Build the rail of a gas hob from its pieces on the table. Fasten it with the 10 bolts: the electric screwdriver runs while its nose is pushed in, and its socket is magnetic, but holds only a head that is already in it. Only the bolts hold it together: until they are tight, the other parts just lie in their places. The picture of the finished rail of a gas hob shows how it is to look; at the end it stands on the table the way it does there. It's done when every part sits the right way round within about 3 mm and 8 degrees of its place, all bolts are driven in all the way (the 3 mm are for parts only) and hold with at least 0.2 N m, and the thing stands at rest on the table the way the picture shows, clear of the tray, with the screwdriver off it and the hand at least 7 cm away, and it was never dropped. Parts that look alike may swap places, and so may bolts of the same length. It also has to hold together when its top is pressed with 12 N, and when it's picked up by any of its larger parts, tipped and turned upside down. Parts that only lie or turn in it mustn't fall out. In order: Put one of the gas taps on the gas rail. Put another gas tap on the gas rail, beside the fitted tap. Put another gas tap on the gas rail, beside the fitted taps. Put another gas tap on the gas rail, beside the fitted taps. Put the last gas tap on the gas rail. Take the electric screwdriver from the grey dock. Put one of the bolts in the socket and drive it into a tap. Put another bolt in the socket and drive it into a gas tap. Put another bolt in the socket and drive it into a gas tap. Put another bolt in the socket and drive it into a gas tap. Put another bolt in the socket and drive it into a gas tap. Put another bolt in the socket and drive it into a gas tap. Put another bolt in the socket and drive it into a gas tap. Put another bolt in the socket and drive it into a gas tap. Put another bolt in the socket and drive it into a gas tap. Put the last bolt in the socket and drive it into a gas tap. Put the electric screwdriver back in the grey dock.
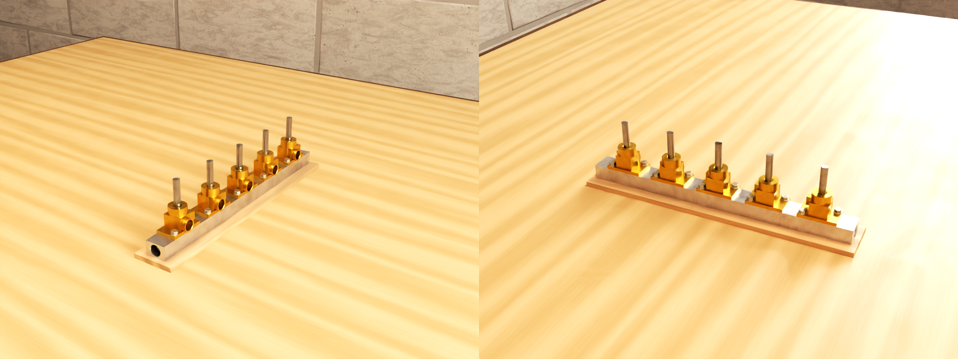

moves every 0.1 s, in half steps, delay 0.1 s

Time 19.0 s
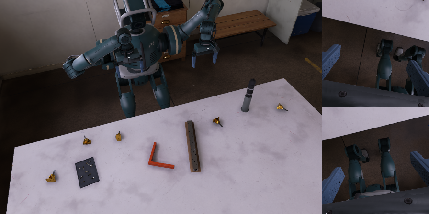C546 R453700513499600499404499471110e386678502 L550706534501600501405501470110e570655606

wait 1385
E500501
E498513
E496533
E494546
E494541
hold
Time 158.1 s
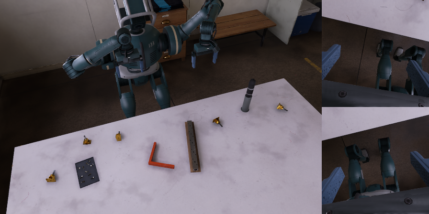C546 R453700513499600499404499471110e386678502 L550706534501600501405501470110e570655606

hold
hold
hold
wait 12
R500492500 L500492500
R500480500e500480500 L500480500e500480500
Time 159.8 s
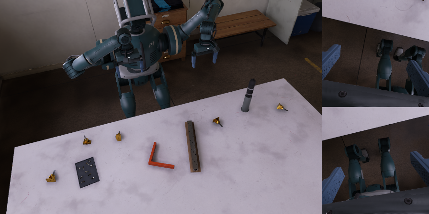C546 R453700513499600499404499471110e386678502 L550706534501600501405501470110e569655606

R500470500e498466499 L500468500e502466501
R500460500e498458499 L500460500e502456501
R500452500e500450500 L500454500e500450500
R500442500e500442500 L500442500e500440500
R500436500e501436498 L500436500e502434499
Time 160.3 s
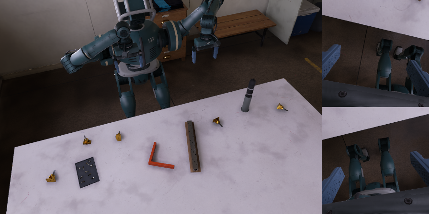C546 R453689513499600499404499471110e386666503 L550695534501600501405501470110e569643606

R500432500e499430496 L500432500e506426500
R500432500e498426493 L500432500e511420499
R499434502e497426489 L500432500e515416498
R500436500e498428485 L500436500e520414498
R500442500e498432480 L500442500e526414497
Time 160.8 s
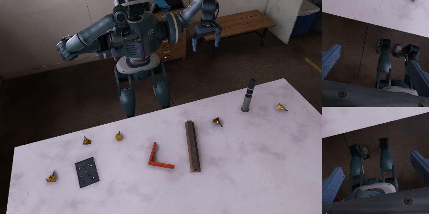C546 R453670513499600499404499471110e386648505 L550676534501600501405501470110e566628606

R500450500e496438478 L500450500e528418496
R500460500e497446476 L500460500e530424497
R500470500e497458474 L500472500e532436497
R500482500e497470476 L500484500e530450497
Re496482480 Le526464497
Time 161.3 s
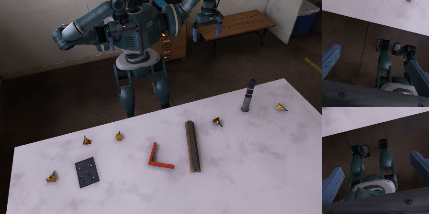C546 R453659513499600499404499471110e386638504 L550665534501600501405501470110e567617606

Le520478498
hold
hold
hold
hold
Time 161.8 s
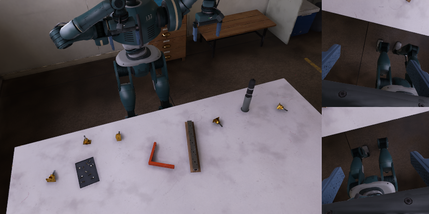C546 R453659513499600499404499471110e386636502 L550665534501600501405501470110e570614606

hold
hold
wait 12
B503504500
B508509500
B514515500
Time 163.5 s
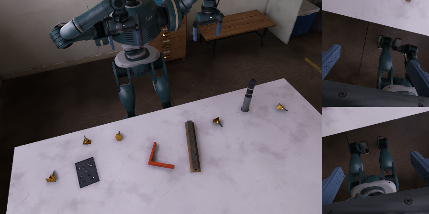C546 R454658513500600499404499471110e388636502 L551664534501600501405501470110e572614605

B518520500
B522524500
B526528500
L502500501 B529531499
B530534499
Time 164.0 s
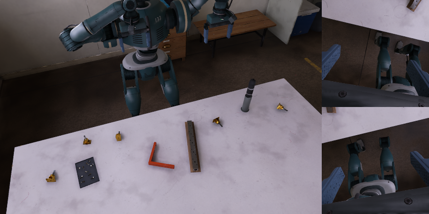C546 R469658505499600499404499471110e404636493 L567665526501600501405501470110e589614597

B532535500
B532535500
B532535500
B531534500
R500500500 B529532500
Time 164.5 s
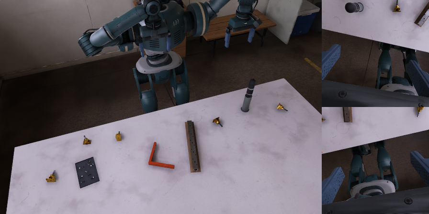C546 R493658494499600499404499471110e428636482 L590665515501600501405501470110e612614586

B526529499
B523526499
B520521500
B515516500
B510511500
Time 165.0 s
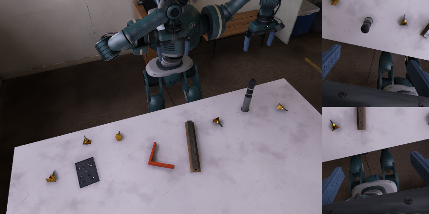C546 R511658485499600499404499471110e444636475 L608665506501600501405501470110e628614578

B505506500
hold
hold
hold
hold
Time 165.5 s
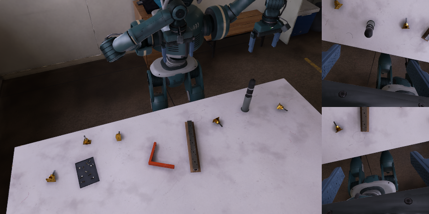C546 R513658484499600499404499471110e446636474 L610665505501600501405501470110e630614577

hold
hold
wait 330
L502500499
L507502496496500499500
L515504492492500498500
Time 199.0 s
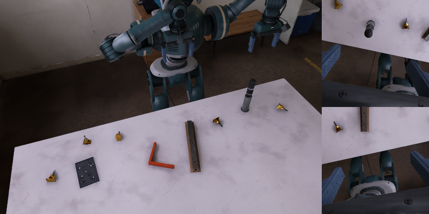C546 R513658484499600499404499471110e446636474 L611665505501600501405501470110e630614577

L524504490490498497500
L533504487487498494500
L541504483483498493500
L548506479481498492500
L555508477478498491500
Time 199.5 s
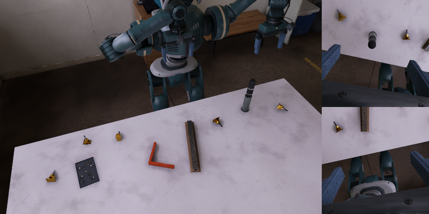C546 R513658484499600499404499471110e446636474 L619666501506599489405502468110e634618581

L562508475476500489500
L567506472473500486500
L573506472471500485500
L576506470470502483500
L578506469468502480500
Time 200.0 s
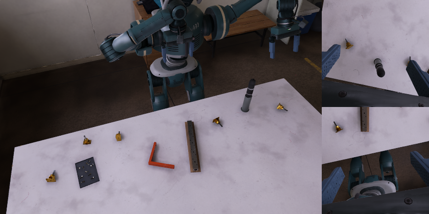C546 R513658484499600499404499471110e446636474 L638668494517592465406505468110e640629587

L578506469469504478500e520548525
L576506468468506476500
L572506467466508473500
L564504467467510471500
L556504465467512469500e517568513
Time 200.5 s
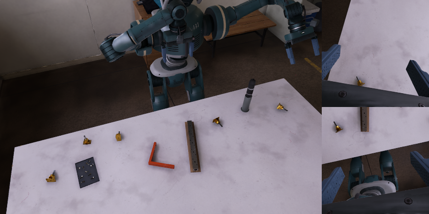C546 R513658484499600499404499471110e446636474 L658670485532572438406516470110e646646593

L543504461468514467500
L529502459467516465500
L513500456467520463500e509588497
L496496451468522461500e505578491
L476492449468524459500
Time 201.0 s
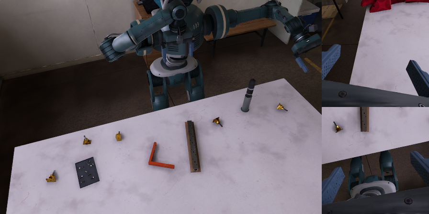C546 R513659484499600499404499471110e446636474 L667670473538537415410538477110e649667593

L455488447468526455500
L442484449466530452500
L432470455465532448500e494568471
L427460464467532442500e495544474
L424460473469534435500
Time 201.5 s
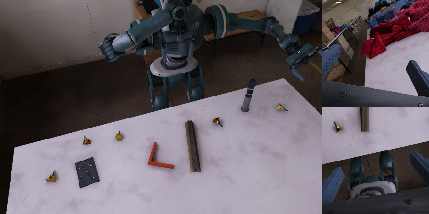C546 R513659484499600499404499471110e446636474 L652664459519495402430569483110e647686586

L424474483475536430500
L423498492482538428500
L425520501490540430500e503494490
L427546505498540430500
L432572511504540430500e501498490
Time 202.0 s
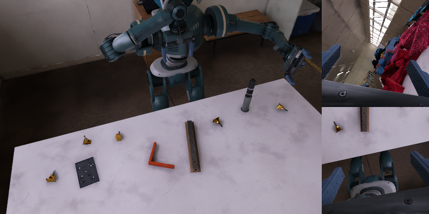C546 R513658484499600499404499471110e446636474 L631663456473480406481597485110e648686582

L444588519510540432500e501502490
L457608525518540434500
L473618534523538436500e501496490
L492622541527536439500
L507624548531534445500
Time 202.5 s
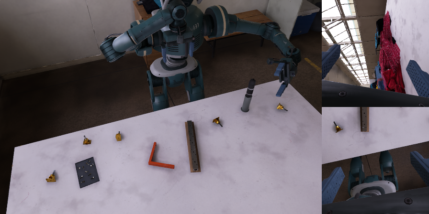C546 R513658484499600499404499471110e446636474 L618690463439521424539592495110e648686580

L521618554534530448500e503498490
L536612561538528451500
L545602566539524453500
L553588568540522458500
L557574569539518461500
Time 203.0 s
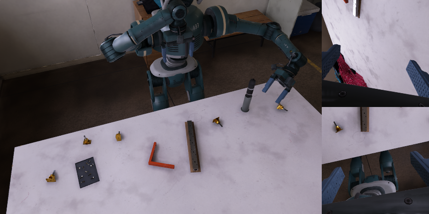C546 R513658484499600499404499471110e446636474 L627721479444571456577564506110e649684578

L557562567537514465500
L558550565536512469500
L555538560535510475500e498506491
L550528555532508478500
L543520550527506479500
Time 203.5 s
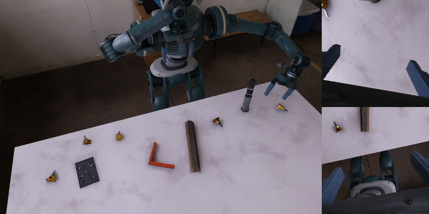C546 R513658484499600499404499471110e446636474 L643736497465593490592536512110e649684576

L537514542522504482500
L531508536520504487500
L525506528515504490500
L517504520511502491500
L509502511508500494500
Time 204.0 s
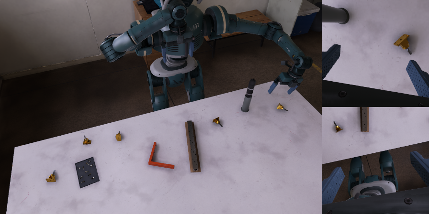C546 R513658484499600499404499471110e446636474 L652739508478597509597520514110e649683576

L503500505
hold
hold
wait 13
L502502501500496500460
L516526503507472498460
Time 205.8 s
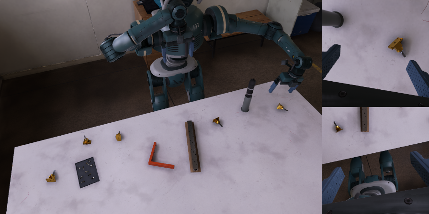C546 R513658484499600499404499471110e446636474 L653739509480597512597518516110e649683576

L534552506514442496460
L540566506518428495460
L538564505520426496460
L534560504518432495463
L530552505517442493500
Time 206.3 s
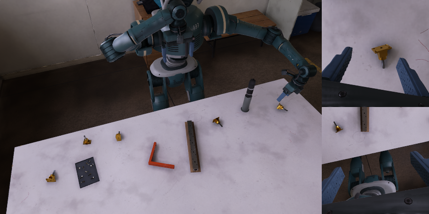C546 R513658484499600499404499471110e446636474 L662755510476596514570508571065e647690570

L522538502512458495500
L515522500507474496500
L508508500503488497500
hold
L500500500
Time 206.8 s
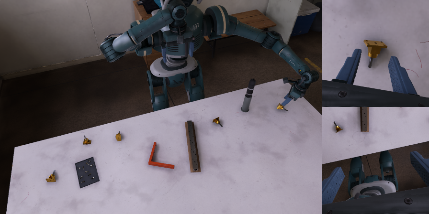C546 R513658484499600499404499471110e446636474 L666761510475596514552501586046e646692567

hold
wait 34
L500502500
L499506498
L499516498
L500524500
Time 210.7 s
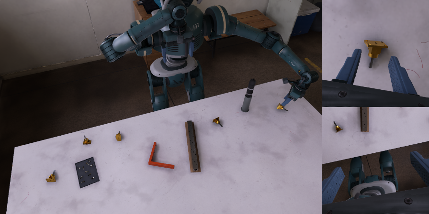C546 R513658484499600499404499471110e446636474 L666763510475596514552501585046e645693567

L499530502499500498500
L498532501
L494532500
L493530502
L495526503
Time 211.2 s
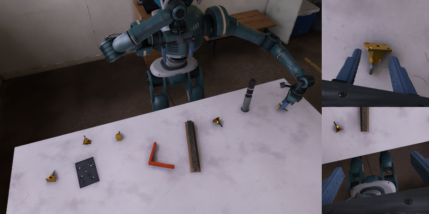C546 R513658484499600499404499471110e446636474 L665771510476596514552501585046e644696566

L497522503
L497516503
L498512501
hold
hold
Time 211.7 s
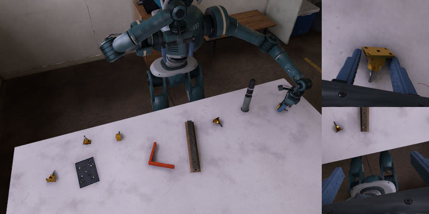C546 R513658484499600499404499471110e446636474 L664775511476596514552501585046e643698566

L500500500500500500460
L500500500500500500460
L500500500500500500460
L500500500500500500466
hold
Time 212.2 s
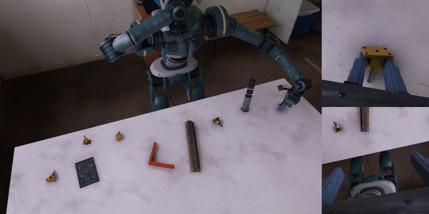C546 R513658484499600499404499471110e446636474 L664775511476596514552501585026e643698566

hold
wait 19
R500500500500500500460 L500496500
R500500500500500500460e494492505 L500490500
R500500500500500500460 L500476500500502500500
R500500500500500500460 L499460498
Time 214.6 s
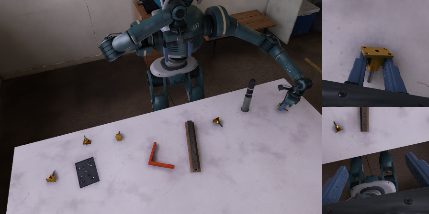C546 R513658484499600499404499471086e445635475 L664773511476596514553501585026e644697567

R500500500500500500460 L488450490497510503500
R500500500500500500460 L471448479493522508500
R500500500500500500460 L454452465490534514500
R500500500500500500467 L438460456487546517500
R503504497499498498500e496496501 L423468452484554520500
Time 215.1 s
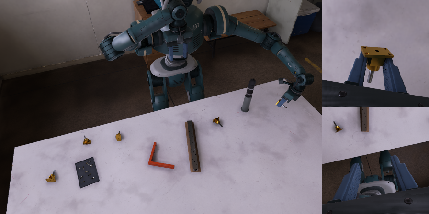C546 R513658484499600499404499471041e445635475 L654760504472595513572512569026e645694566

R509508492499496496500 L414474453481558521500e488516476
R517520484498492491500e491498503 L410476459479558521500
R528536475496486486500e484502506 L406478464479556521500
R533550472493482481500 L408476466477556522500
R537564475492480477500 L411478469477556522500
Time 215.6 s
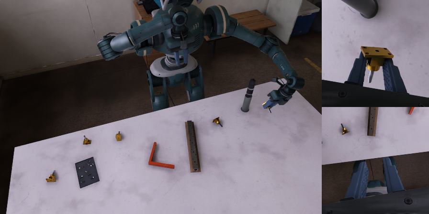C546 R519666479509599496408507461026e442637474 L629753493460591513591537517026e642698560

R535574481493478475500 L410478471475554522500
R533580489491478474500 L409480477473554521500
R532584497488478476500 L406482480472554523500
R528586504487478475500 L403482482470552522500
R524584509487478475500 L403482484468552522500
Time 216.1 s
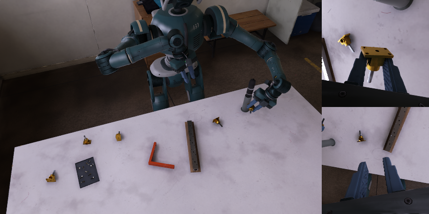C546 R528688477533594492422522441026e436654471 L603748487449585514576552460026e638702554

R521582515486478477500 L404484486468552522500
R518580518484478476500 L404486486468550522500
R517580522484480476500 L404486486467550521500
R513580527482480476500 L401486489465548521500
R509578532482480476500 L400488493463548520500
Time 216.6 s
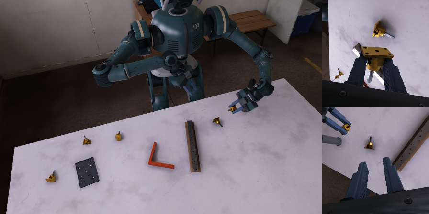C546 R533711482555582487442527423026e428671474 L577744483440579515535543417026e632708547

R507574531483484478500 L401490497462548522500
R508566529484486483500 L403492502460546522500
R512556522488488486500 L408494508463542520500
R515546513492494491500 L414502516468538517500
R516534503495498496500 L432514517476530516500
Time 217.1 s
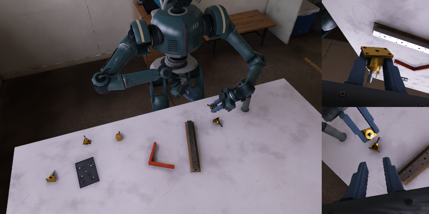C546 R535727490569571485456525414026e424686479 L552739484433573513493512401026e624714542

R502494492501500502500 L519504493504496499500
hold
hold
hold
hold
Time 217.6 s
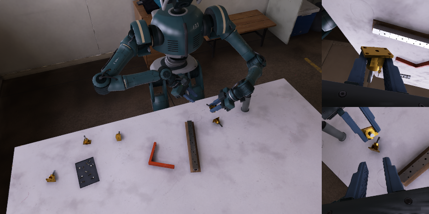C546 R535726489568571486456525414026e424685479 L554739483433573513495513401026e625713542

L499506502
hold
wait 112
Le515478498
Le529456494
Le534446489
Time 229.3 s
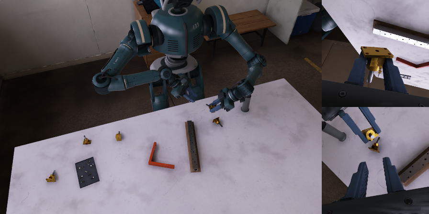C546 R535726489568572486456525414026e424685479 L554740483433573514495514401026e628709541

Le531446488
Le526446489
Le520446487
Le519446487
R500500500 Le515446486
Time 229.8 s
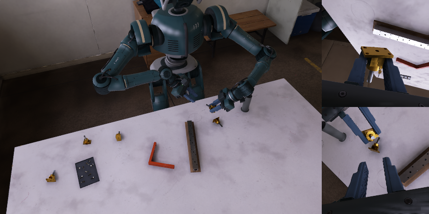C546 R535726489568572486456525414026e424685479 L554740483433573513495514401026e634694537

Le511448484
Le508448486
Le505448485
Le503448484
Le500454485
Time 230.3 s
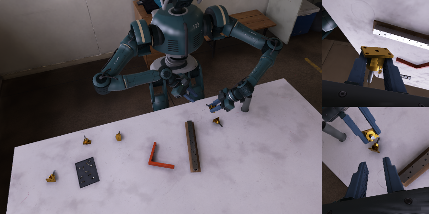C546 R535726489568572486456525414026e424685479 L554740483433573513495513401026e636680533

hold
hold
hold
hold
hold
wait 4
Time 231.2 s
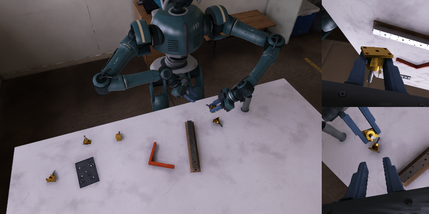C546 R535726489568572486456525414026e424685479 L554740483433573513495513401026e636677532

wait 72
R500500500502504499500
R498500501507508498500
R499502504509510497500 L495500503499504502500
R501506502511512497500 L486502506501510502500
R506512502511510497500 L475506513501520504500
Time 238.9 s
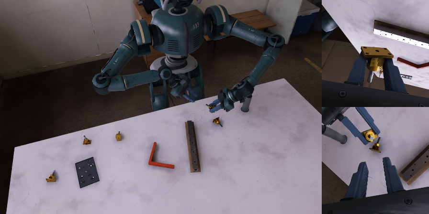C546 R535727489569571485450531419026e423687480 L553740484433572516491514401026e635678531

R513516500507508498500 L467508519500528506500
R513514500504504499500 L467508519500526506500
R509510498 L473506513501522504500
R505506497 L483502508501514502500
hold
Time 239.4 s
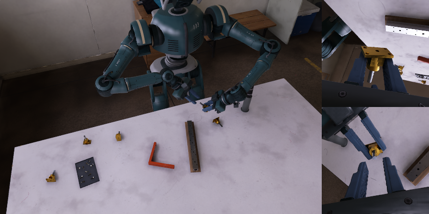C546 R538730489569571486448535422026e426689479 L546742488435569530470513405026e630681525

R500500500
L500500500
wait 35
R502502501498500499500
R504504499
R509510498498500499500
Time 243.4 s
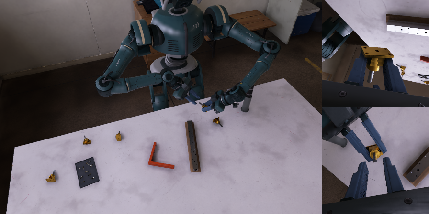C546 R538730489569571485448535422026e426690479 L545742488435569531470513406026e629681525

R515518498498498499500
R520522497498498499500
R522522496
R521520498
R520518497
